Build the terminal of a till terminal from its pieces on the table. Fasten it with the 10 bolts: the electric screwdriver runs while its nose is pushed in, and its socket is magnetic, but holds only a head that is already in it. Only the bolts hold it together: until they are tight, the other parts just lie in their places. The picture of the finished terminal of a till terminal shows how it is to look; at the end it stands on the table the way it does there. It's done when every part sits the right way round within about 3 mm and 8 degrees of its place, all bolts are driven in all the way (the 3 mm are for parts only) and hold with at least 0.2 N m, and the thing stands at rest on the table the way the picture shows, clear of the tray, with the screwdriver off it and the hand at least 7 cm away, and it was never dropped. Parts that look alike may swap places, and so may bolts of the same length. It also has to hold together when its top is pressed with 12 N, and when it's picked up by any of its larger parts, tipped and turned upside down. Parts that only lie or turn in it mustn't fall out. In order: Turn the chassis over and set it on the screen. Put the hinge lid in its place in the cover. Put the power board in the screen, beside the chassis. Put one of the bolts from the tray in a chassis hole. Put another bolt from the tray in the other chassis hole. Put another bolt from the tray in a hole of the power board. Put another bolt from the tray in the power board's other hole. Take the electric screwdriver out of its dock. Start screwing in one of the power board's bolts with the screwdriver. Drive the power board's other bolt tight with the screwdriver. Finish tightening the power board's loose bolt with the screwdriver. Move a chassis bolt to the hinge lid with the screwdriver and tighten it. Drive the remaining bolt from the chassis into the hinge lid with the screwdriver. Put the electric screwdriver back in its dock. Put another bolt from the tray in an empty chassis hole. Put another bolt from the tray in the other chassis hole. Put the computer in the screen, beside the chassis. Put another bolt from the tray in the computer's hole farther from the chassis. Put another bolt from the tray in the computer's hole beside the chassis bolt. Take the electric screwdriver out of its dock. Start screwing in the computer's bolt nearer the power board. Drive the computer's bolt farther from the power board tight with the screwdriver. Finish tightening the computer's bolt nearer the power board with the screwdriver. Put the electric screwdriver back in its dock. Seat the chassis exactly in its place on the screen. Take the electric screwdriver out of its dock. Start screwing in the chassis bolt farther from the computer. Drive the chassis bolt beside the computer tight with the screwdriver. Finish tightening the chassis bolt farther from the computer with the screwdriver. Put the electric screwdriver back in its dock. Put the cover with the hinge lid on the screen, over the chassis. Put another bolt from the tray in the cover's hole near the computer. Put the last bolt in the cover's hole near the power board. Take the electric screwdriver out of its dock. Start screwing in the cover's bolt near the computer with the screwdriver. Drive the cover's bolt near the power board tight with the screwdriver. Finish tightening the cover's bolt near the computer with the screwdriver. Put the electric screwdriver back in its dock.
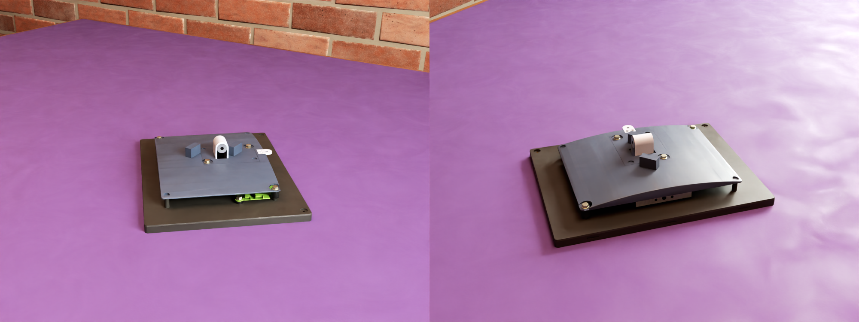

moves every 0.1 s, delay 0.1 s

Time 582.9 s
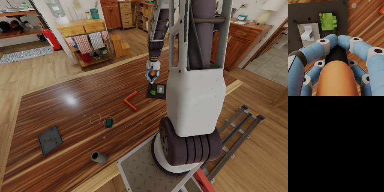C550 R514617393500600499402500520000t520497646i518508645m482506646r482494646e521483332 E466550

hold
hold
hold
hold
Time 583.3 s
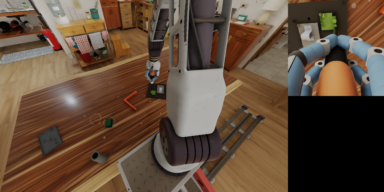C550 R514617393500600499402500520000t520497646i518508645m482506646r482494646e521483332 E466550

hold
hold
hold
hold
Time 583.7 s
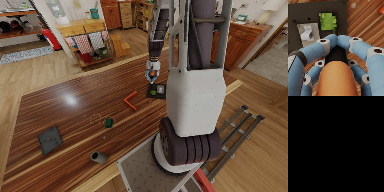C550 R514617393500600499402500520000t520497646i518508645m482506646r482494646e521483332 E466550

hold
hold
hold
hold
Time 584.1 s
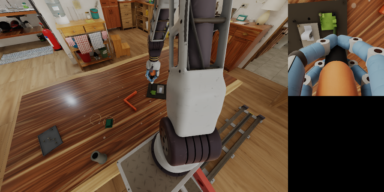C550 R514617393500600499402500520000t520497646i518508645m482506646r482494646e521483332 E466550

R501504500
R501502499
R501499499
R501497500e500495501
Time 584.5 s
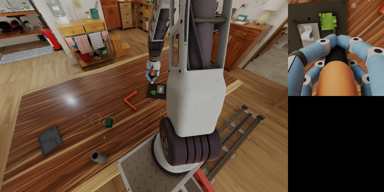C550 R514616393500600500402500520000t520497646i518508645m482506646r482494646e521482331 E466550

R500499500
hold
hold
hold
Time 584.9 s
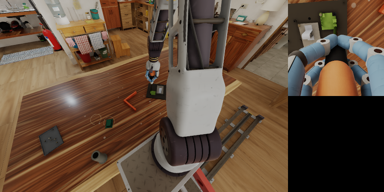C550 R513617394500600500402500520000t520497646i518508646m482506646r482494646e521483333 E466550

hold
hold
hold
hold
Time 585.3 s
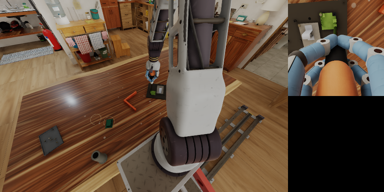C550 R513617394500600500402500520000t520497646i518508646m482506646r482494646e521483333 E466550

R501501502499500500500
R501501504497500501500
R502502508494500502500
R502502512491500502500
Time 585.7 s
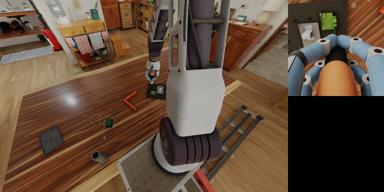C550 R513617395499600497402500520000t520497646i518508646m482506646r482494646e521485335 E466550

R503503516488500502500
R504504517487500503500
R504505518486500503500
R504505518486500503500
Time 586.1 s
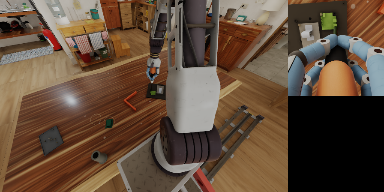C550 R515618400496598480402500520000t520497646i518508646m482506646r482494646e523494346 E466550

R504506516487500503500
R504507514489500502500
R503507511492500502500
R502505507494500501500
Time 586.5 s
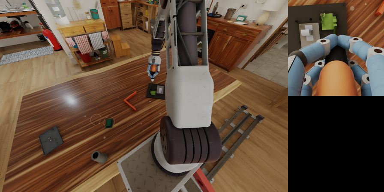C550 R516620406492593464402500520000t520497646i518508646m482506646r482494646e524502355 E466550

R501501505
R501498504
R502494503
R501492503
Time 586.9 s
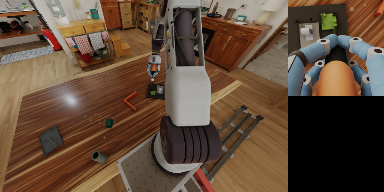C550 R516620408491590458402500520000t520497646i518508646m482506646r482494646e525507358 E466550

R500494502
R500497501
hold
hold
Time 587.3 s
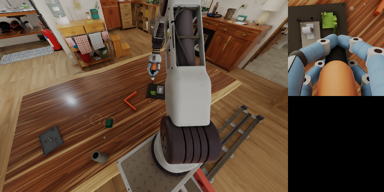C550 R517619409492591459402500520000t520497646i518508646m482506646r482494646e525506358 E466550

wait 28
R500497501
R500493501
R500489500
R501487497500501500500
